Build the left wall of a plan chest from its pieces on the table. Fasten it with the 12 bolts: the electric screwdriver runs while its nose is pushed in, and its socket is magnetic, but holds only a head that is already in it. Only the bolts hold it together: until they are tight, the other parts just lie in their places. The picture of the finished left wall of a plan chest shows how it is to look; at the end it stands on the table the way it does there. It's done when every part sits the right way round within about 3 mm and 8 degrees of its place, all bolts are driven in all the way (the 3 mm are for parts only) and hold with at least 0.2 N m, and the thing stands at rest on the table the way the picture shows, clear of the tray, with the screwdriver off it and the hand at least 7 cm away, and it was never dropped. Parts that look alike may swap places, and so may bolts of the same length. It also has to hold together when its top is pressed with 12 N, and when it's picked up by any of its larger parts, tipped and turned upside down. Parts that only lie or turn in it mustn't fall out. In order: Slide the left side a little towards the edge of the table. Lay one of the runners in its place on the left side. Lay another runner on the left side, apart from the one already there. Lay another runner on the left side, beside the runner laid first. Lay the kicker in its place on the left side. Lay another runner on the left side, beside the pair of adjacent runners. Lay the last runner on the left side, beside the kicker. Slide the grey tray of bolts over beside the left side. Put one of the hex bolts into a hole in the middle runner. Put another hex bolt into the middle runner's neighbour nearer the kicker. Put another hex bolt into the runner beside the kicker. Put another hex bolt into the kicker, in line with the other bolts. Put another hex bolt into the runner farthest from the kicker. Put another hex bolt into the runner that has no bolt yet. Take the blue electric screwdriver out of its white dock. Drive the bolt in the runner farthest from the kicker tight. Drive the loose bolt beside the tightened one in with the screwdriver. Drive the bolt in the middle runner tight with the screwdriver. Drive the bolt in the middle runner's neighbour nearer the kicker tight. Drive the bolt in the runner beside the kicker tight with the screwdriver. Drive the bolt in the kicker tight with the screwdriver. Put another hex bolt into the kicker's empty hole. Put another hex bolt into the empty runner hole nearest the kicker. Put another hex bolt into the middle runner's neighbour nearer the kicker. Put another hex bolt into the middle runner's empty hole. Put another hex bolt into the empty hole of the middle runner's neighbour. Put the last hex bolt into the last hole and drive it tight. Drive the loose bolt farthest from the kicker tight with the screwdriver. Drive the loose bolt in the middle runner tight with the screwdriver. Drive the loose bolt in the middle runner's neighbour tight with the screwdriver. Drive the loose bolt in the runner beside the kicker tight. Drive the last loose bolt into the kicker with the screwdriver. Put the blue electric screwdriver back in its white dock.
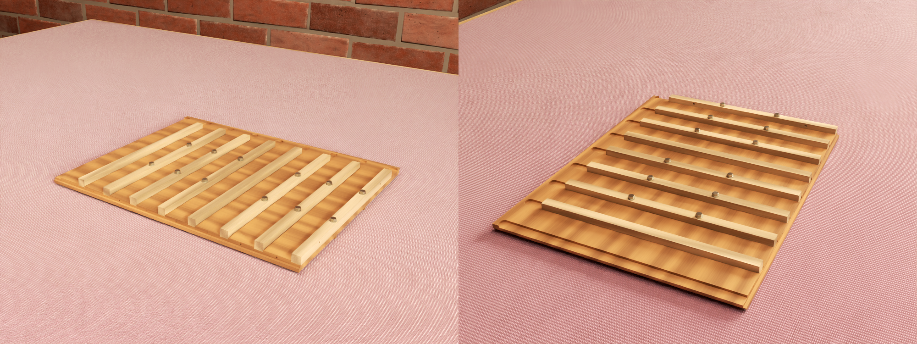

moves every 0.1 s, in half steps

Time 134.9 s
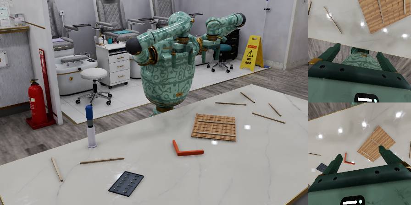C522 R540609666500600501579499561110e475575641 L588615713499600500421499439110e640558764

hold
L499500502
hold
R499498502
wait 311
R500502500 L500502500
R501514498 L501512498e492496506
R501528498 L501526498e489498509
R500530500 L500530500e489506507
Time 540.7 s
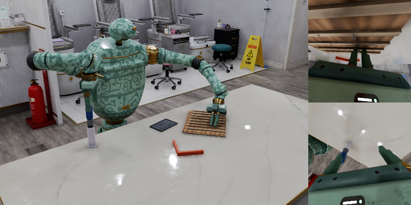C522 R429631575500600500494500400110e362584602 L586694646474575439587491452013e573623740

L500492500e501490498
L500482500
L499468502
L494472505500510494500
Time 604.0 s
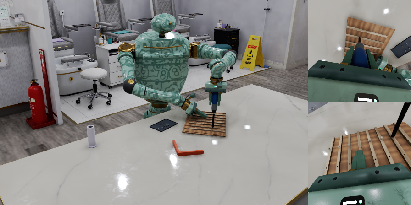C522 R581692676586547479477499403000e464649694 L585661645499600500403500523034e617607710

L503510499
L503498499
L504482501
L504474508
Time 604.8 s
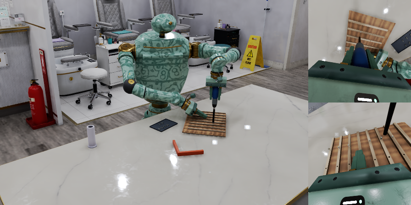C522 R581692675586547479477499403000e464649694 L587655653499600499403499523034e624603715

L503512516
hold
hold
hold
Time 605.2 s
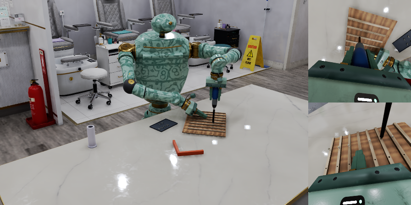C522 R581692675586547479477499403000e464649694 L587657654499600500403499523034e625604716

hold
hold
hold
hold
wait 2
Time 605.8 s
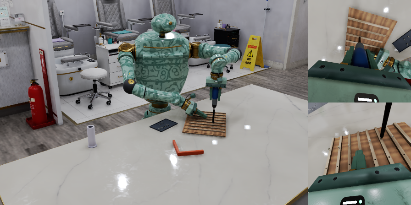C522 R581692675586547479477499403000e464649694 L587657654499600500403499523034e625604716

hold
hold
L500502500
L500504500
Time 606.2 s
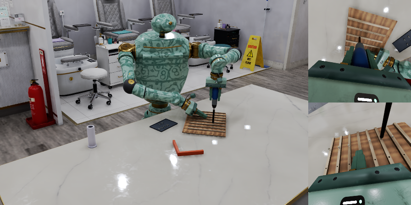C522 R581692675586547479477499403000e464649694 L587657654499600500403499523034e625604716

L503508499
L503510499
L500512500
L500516500
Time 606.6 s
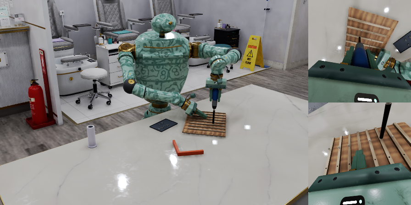C522 R581692675586547479477499403000e464649694 L587659654500600499403500523034e625605716

L500514500
L501512498
L501514498
hold
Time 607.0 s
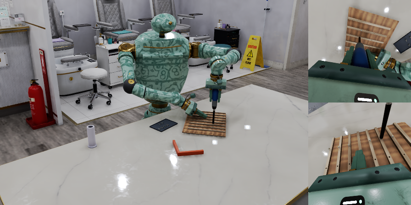C522 R581692676586547479477499403000e464649694 L587659654500600500403500523034e625605716

L500514500
hold
L500516500
hold
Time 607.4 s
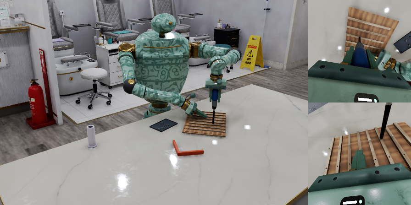C522 R581692676586547479477499403000e464649694 L587659654500600499403500523034e625605716

hold
hold
hold
hold
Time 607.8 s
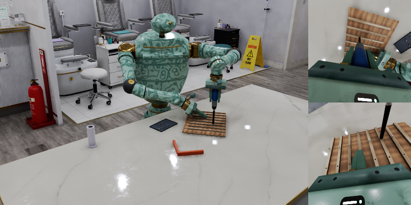C522 R581692676586547479477499403000e464649694 L587659654500600499403500523034e625605716

hold
hold
hold
L501514498
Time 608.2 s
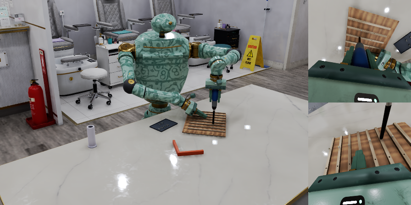C522 R581692676586547479477499403000e464649694 L587660654500600499403500523034e625605716

L501516498
hold
hold
hold
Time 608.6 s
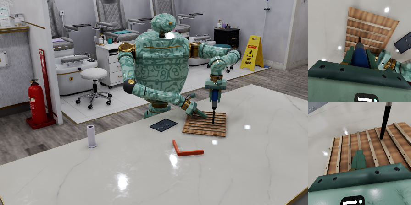C522 R581692676586547479477499403000e464649694 L587660654500600500403500523034e625606716

hold
L500516500
hold
hold
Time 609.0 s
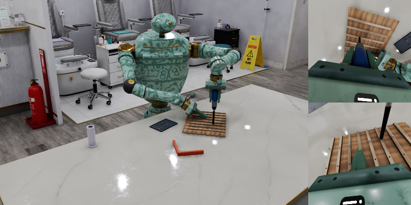C522 R581692676586547479477499403000e464649694 L587660654500600499403500523034e625606716

hold
hold
L503516499
hold
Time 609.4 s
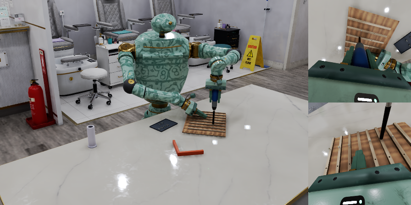C522 R581692676586547479477499403000e464649694 L587660654500600500403500523034e625606716

hold
L500516500
hold
hold
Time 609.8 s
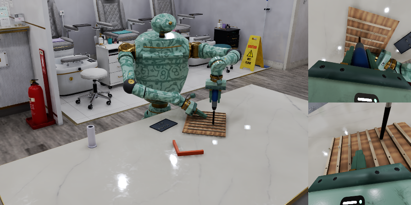C522 R581692676586547479477499403000e464649694 L587660654500600499403500523034e625606716

L501516498
hold
hold
hold
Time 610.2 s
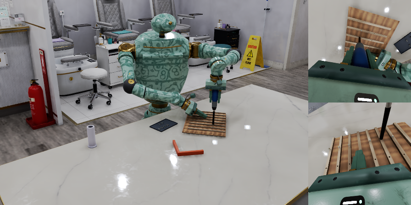C522 R581692676586547479477499403000e464649694 L587660654500600500403500523034e625606716

L500516500
hold
hold
hold
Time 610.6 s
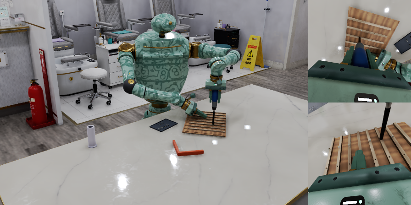C522 R581692676586547479477499403000e464649694 L587660654500600499403500523034e625606716

L501516498
hold
hold
hold
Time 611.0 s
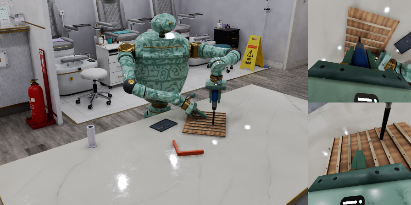C522 R581692676586547479477499403000e464649694 L587661654500600500403500522034e625606716

L500516500
hold
hold
hold
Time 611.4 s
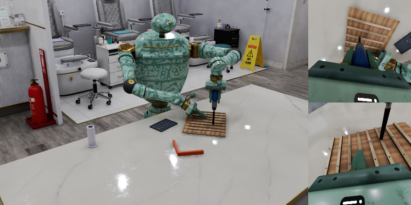C522 R581692676586547479477499403000e464649694 L587661654500600499403500523034e625606716

hold
hold
hold
hold
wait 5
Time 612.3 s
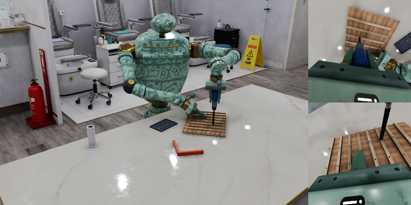C522 R581692676586547479477499403000e464649694 L587661654500600499403500523034e625606716

hold
hold
hold
hold
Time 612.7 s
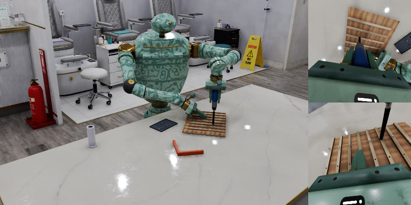C522 R581692676586547479477499403000e464649694 L587661654500600499403500523034e625606716

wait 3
L500510500
L500494500
L501480504501502503500
L503474511
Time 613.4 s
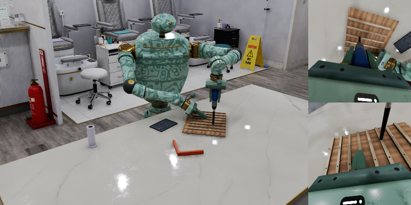C522 R581692675586547480477499403000e464649694 L587659654500600499403500523034e626605716

L505470525
L509486538
L511502539
L509508524
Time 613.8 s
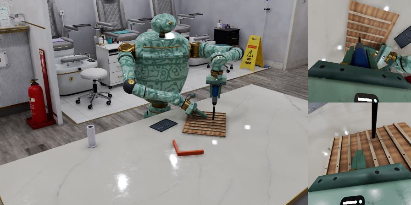C522 R581692675586547479477499403000e464649694 L588656661499600499403499524034e631603721

L505510510
L501506503
hold
hold
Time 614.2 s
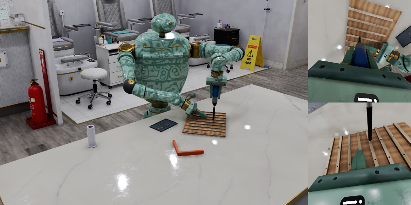C522 R581692675586547479477499403000e464649694 L589657663499600500403499523034e631604722

hold
hold
hold
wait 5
L502502501
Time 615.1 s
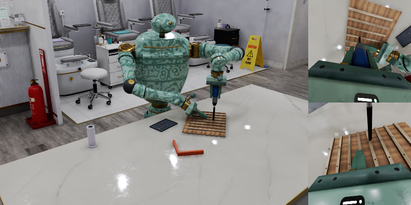C522 R581692675586547479477499403000e464649694 L589657663499600500403499523034e631604722

L503504503
L502506501
L502510501
L500516500
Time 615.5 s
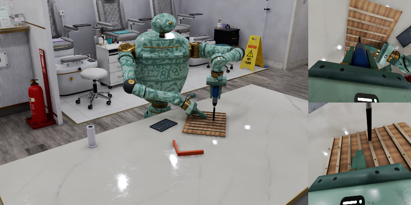C522 R581692675586547479477499403000e464649694 L589658663499600499403499523034e632604722

L503516499
hold
L501512498
L500514500
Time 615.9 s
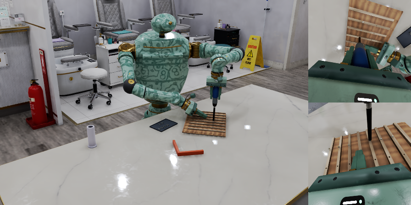C522 R581692676586547479477499403000e464649694 L589659663499600499403499523034e632605722

hold
L502514501
L502514501
hold
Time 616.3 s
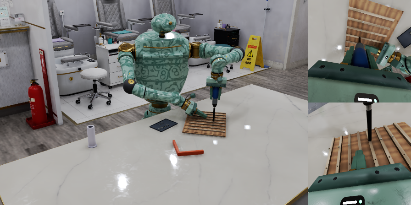C522 R581692676586547479477499403000e464649694 L589659663499600499403499523034e632605722

L501512498
L501514498
hold
L502514501
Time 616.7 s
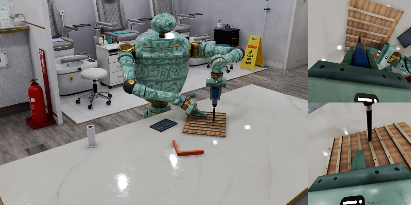C522 R581692676586547479477499403000e464649694 L589659663499600500403499523034e632605722

hold
hold
hold
hold
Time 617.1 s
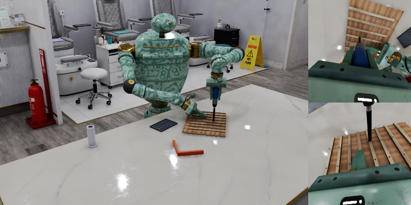C522 R581692676586547479477499403000e464649694 L589660663499600499403499523034e632605722

L500514500
hold
L503516499
L503516499
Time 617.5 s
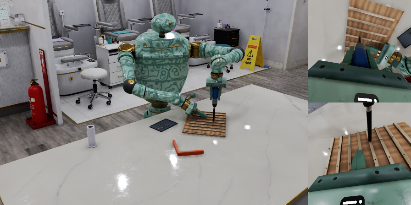C522 R581692676586547479477499403000e464649694 L589660663499600499403499523034e632605722

hold
hold
hold
hold
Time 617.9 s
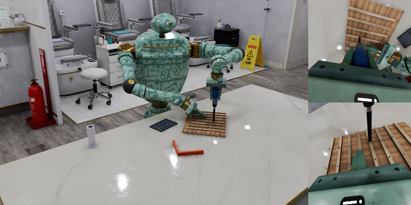C522 R581692676586547479477499403000e464649694 L589660663499600499403499523034e632606722

hold
hold
hold
L500516500
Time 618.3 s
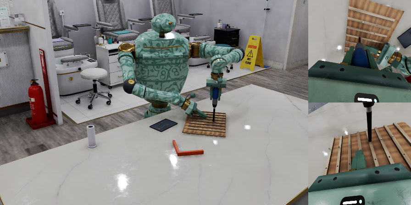C522 R581692676586547479477499403000e464649694 L589660663499600499403499523034e632606722

hold
hold
hold
hold
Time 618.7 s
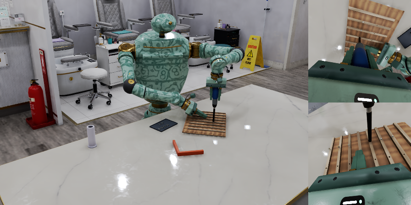C522 R581692676586547479477499403000e464649694 L589660663499600499403500523034e632606722

hold
L503516499
hold
hold
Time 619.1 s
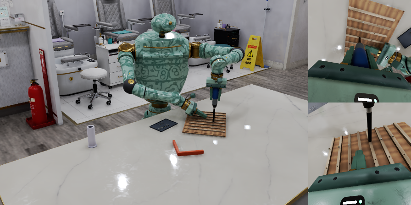C522 R581692676586547479477499403000e464649694 L589660663499600499403499523034e632606722

hold
hold
L500516500
hold
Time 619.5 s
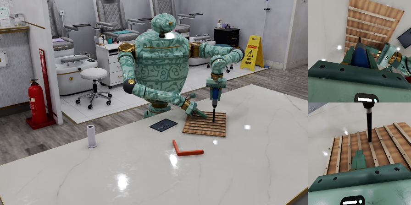C522 R581692676586547479477499403000e464649694 L589660663499600499403499523034e632606722

hold
hold
hold
L502516501
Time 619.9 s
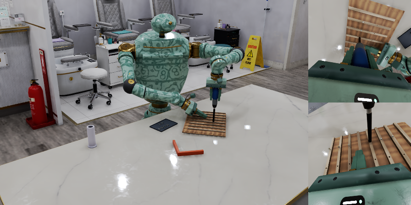C522 R581692676586547479477499403000e464649694 L589661663499600499403500523034e632606722

hold
hold
hold
hold
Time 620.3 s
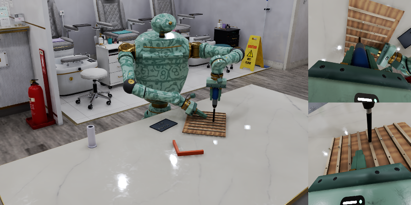C522 R581692676586547479477499403000e464649694 L589661663499600499403499523034e632606722

hold
hold
hold
hold
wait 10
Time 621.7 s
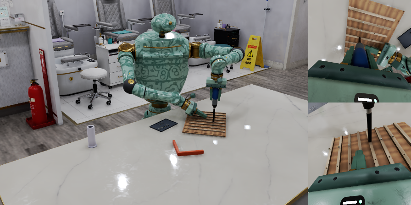C522 R581692676586547479477499403000e464649694 L589661663499600499403499523034e632606722

hold
hold
hold
hold
